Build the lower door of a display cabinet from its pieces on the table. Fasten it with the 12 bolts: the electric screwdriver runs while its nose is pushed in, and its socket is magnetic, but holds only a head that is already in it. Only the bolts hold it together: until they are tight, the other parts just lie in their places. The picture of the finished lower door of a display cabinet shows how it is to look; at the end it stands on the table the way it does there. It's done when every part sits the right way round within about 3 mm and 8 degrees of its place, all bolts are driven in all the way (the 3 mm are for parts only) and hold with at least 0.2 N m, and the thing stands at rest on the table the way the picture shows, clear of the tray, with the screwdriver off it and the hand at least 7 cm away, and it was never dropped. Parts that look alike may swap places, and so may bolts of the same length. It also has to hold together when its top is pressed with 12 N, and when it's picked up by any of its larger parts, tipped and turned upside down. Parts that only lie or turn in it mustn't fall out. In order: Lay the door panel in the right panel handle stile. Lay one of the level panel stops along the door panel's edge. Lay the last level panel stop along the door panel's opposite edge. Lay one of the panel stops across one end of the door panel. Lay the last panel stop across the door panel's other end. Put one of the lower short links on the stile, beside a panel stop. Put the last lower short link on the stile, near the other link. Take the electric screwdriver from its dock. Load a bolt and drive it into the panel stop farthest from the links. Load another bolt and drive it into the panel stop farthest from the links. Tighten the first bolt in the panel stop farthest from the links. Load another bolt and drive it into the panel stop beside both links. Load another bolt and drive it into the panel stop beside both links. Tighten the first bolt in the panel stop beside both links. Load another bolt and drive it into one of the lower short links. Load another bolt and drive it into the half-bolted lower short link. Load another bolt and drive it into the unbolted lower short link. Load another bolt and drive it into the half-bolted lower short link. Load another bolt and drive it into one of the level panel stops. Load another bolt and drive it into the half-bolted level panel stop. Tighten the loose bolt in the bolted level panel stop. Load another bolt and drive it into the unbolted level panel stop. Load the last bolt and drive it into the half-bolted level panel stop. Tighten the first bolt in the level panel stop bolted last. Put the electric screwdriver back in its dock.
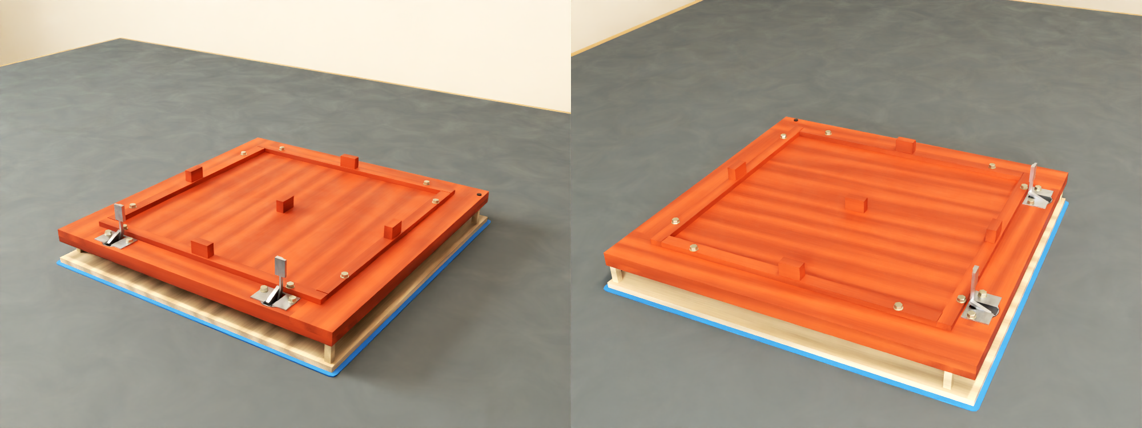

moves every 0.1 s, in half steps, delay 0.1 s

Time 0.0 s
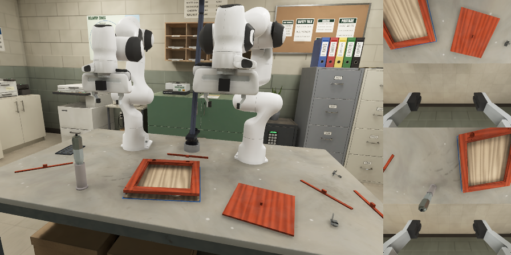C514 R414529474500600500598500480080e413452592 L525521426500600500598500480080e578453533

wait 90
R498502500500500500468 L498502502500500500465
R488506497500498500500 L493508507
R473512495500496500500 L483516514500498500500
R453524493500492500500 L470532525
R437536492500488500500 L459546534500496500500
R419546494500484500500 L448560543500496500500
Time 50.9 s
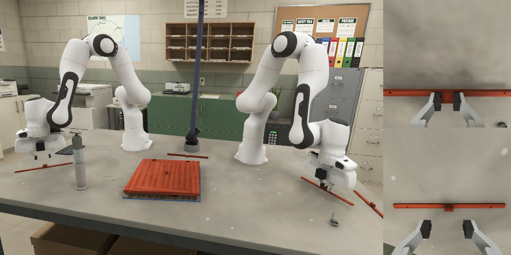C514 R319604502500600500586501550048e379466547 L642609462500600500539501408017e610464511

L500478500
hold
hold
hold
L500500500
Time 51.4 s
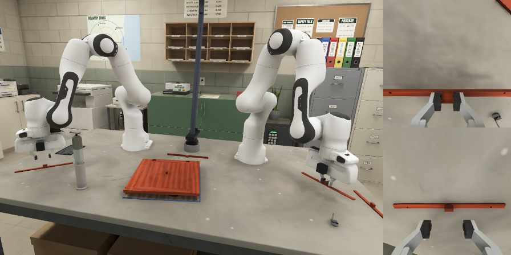C514 R319604502500600500586501550048e379466547 L642604462500600501539501408017e607461515

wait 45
L492498497
L481496492500502500500
L460492486500504500500
L442488480500506500500
L421484476500508500500
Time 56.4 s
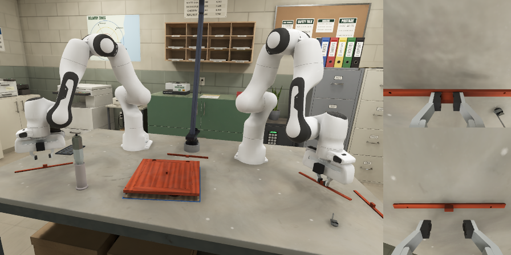C514 R319604502500600500586501550048e379466547 L636603460500600500538501407017e605460516

L405484473500510500500
L395486478500510500500
L396486484500510502500
L394484488500510502500
L393484493500510502500
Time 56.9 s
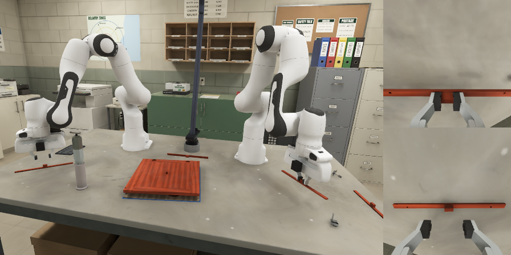C514 R319604502500600500586501550048e379466547 L611599454500600500530500405017e596457518

L391484495500510500500
L391488499500510502500
L392488503500510502500
L392490507500510502500
L392490509500510500500
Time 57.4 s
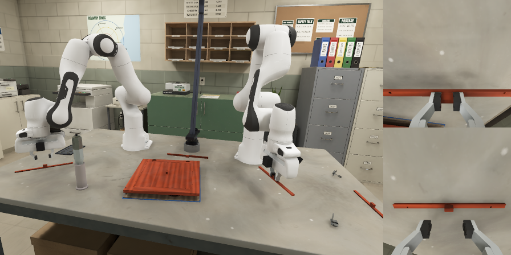C514 R319604502500600500586501550048e379466547 L582595454500600500522500402017e587455523

L393492513500510500500
L393492515500510502500
L393494517500508502500
L394494521500510502500
L394494523500510502500
